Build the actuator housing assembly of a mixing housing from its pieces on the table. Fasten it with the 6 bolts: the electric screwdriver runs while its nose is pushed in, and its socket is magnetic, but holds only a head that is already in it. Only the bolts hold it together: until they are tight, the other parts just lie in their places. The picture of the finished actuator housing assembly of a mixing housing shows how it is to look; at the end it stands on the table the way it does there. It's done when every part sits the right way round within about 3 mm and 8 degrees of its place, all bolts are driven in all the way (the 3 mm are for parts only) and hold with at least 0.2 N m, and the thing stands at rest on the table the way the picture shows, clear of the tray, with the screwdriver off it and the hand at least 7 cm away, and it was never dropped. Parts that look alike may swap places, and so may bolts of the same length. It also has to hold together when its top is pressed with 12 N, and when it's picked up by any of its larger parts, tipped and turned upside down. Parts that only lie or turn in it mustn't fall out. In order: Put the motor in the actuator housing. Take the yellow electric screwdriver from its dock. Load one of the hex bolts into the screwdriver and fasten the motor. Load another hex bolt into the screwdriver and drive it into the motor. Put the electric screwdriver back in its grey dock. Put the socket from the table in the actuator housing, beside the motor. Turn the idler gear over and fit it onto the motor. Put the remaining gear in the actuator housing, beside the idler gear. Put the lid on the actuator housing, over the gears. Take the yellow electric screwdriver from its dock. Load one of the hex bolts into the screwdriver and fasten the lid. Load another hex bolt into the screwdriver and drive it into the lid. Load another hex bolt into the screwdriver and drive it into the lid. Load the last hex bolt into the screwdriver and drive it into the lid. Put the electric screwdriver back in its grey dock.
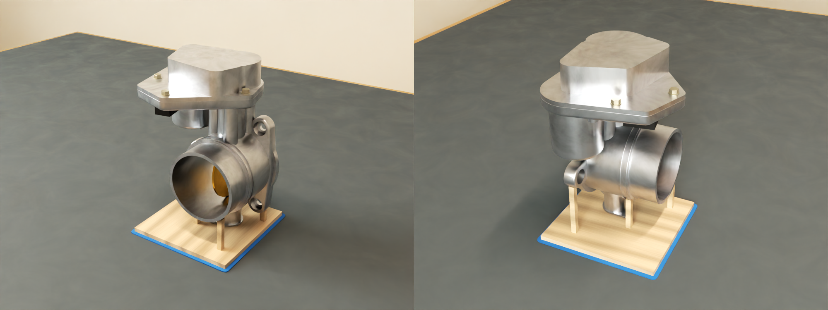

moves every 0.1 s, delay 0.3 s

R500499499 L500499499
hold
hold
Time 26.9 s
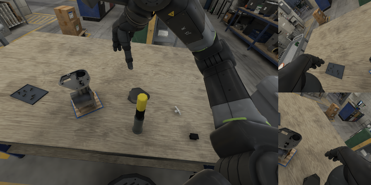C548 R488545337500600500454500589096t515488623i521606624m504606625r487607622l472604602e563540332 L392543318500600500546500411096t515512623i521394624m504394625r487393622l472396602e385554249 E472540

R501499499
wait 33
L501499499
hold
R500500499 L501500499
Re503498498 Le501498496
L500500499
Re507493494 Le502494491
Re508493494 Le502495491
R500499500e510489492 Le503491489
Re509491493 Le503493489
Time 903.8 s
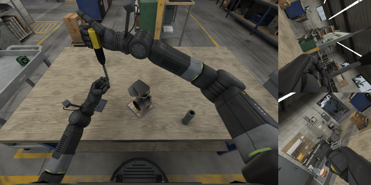C551 R445538344407501464464502593000t565595580i522548576m505546576r488545576l471549576e568566315 L461594350586465537539499408000t518459605i519446608m506455563r490457556l478458551e415623235 E500550

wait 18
Rl500499499
hold
hold
hold
Rl500499498
hold
hold
hold
hold
hold
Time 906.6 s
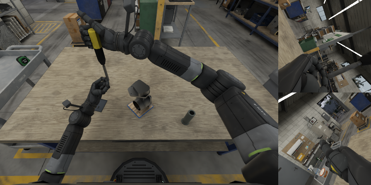C551 R445538344407501464464502593000t565595580i522548576m505546576r488545576l471548575e568566314 L461594350586465537539498408000t518459605i519446608m506455563r490457556l478458551e415623235 E500550

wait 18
L501500499t500496498
Lt500499499i500501499
Lt500501500i500499500
hold
Lt500502500i500498500
Lt500503500i500497500
Lt500506500i499494500m500500502r500501501l500501501
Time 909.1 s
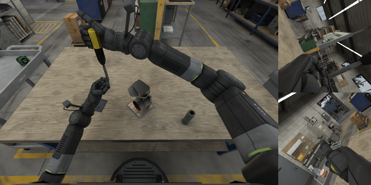C551 R445537344407501464464502593000t565595580i522548576m505546576r488545576l471548575e568566314 L461594350586465537539498408000t518460605i519445608m506455563r490457556l478458551e415624235 E500550

L501498499t500507500i499494500m500501506r500500503l500500503
Lt499505501m500500506r500501504l501502505
Lt499503501m500500506r500501503l500501503
Lm500500505r500503504l501502503
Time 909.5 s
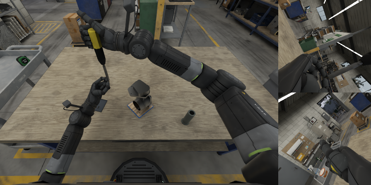C551 R445537344407501464464502593000t565595580i522548576m505546576r488545576l471548575e568566315 L461594350586465537539498408003t518465605i518439608m506456566r490457557l478459552e415624235 E500550

Lm500501504r500502504l501501503
L500499499r500501505
L494502496r500500502l500500502
L488505493500500501500m500500501r500500502
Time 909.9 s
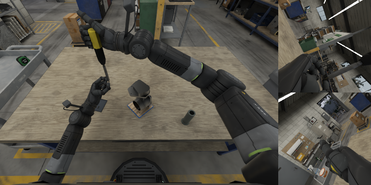C551 R445537344407501464464502593000t565595580i522548576m505546576r488545576l471548575e568566315 L461594350586465537539498408006t517468606i518437608m506456572r490460562l479461557e415624235 E500550

L483507494500504506500l500500501
L483507498501509513500
R505500498 L485506503501513519500e450475520
R510502498500499499500 L490506507500516522500
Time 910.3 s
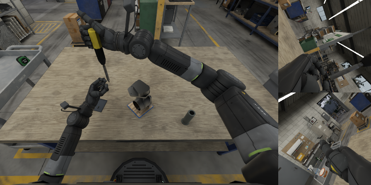C551 R445537344407501464464502593000t565595580i522548576m505546576r488545576l471548575e568566315 L458596349588467536537499407006t517468606i518437608m507457574r490460566l479461559e413623233 E500550

R517503497500497500500e517496497 L493505508500517524500
R521504496501495500500 L495506509500518525500
R526506495501494500500 L495505508500518526500
R528509494500493499500m500500496 L495504508500518526500
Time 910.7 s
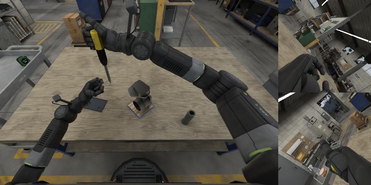C551 R448539344407501462462502593000t565595580i522548576m505546576r488545576l471548575e571566314 L454600350598493517517507402006t517468606i518437608m507457574r490460566l479461560e395613242 E500550

R531509494500493500500 L495503507500518525500
R532508493501492500500 L496503508500517525500
R533509492501492500500 L496504507500516523500
R533510492501492500500 L497504506500514521500
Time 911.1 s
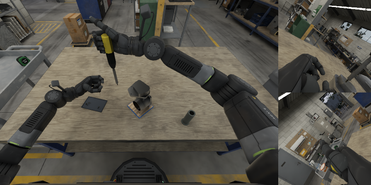C551 R458543342411501455455502589000t565595580i522548576m505546576r488545576l471548575e579571310 L451604353596526493490509401006t517468606i518437608m507457574r490460566l479461560e384600257 E500550

R529513494500493500500 L498503504500512516500
R524514496500494500500 L499501503500508512500
R515516498 L500500501500505507500
R508517498501498499500
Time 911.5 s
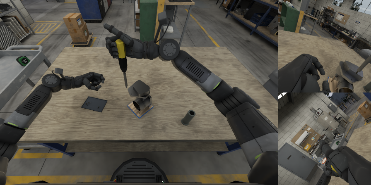C551 R469546339415501447447501585000t565595580i522548576m505546576r488545576l471548575e583578306 L449607354584549476471504404006t517468606i518437608m507457574r490460566l479461560e382593266 E500550

R502514498
R501511498
R501505499
R502502499
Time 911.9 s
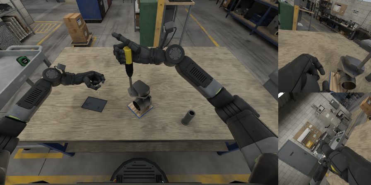C551 R475554338417501444444502583000t565595580i522548576m505546576r488545576l471548575e585585301 L448607355578556471465501406006t517468606i518437608m507457574r490460566l479461560e383590271 E500550

hold
hold
hold
hold
hold
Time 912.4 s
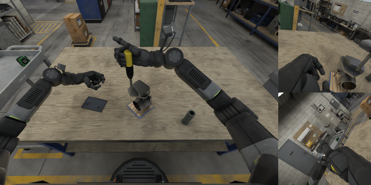C551 R475556338418501443443502582000t565595580i522548576m505546576r488545576l471548575e585587300 L448607355578556471465501406006t517468606i518437608m507457574r490460566l479461560e383590271 E500550

hold
hold
hold
hold
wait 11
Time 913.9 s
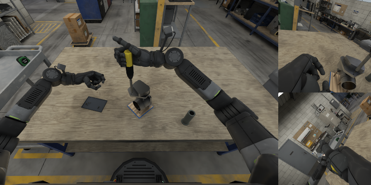C551 R475556338418501443443502582000t565595580i522548576m505546576r488545576l471548575e585586300 L448607355578556471465501406006t517468606i518437608m507457574r490460566l479461560e383590271 E500550

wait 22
R500498498
R498500498
R497501498
hold
